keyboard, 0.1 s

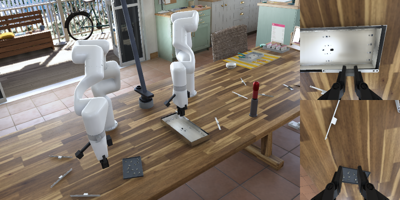R -279 799 986, 2 100 8, -40 -7 91, 34. L 115 831 1435, 1 100 -1, -47 1 88, 17. Camera 920, -4 46 89, 100 8 0

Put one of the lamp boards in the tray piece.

R> a15 f6 s18 k1 e6 L> d1 f3 x8
